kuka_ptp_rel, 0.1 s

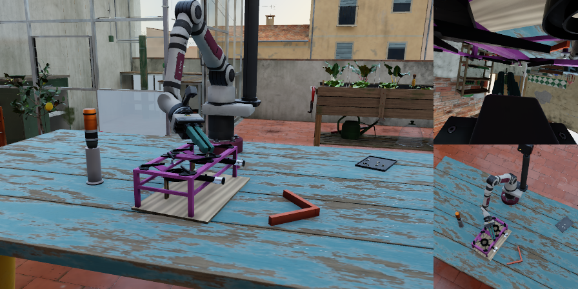R joints 13 44 120 95 70 -7, 487 86 135, 65 66 -38, -73 68 -7, 6. Camera 1343 339 364, -94 -25 -24, -26 97 1

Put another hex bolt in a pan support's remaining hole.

PTP_REL {A1 -0.32, A2 0.47, A3 -0.45, A4 0.37, A5 -0.09, A6 -0.04}
GRIP(0.0)
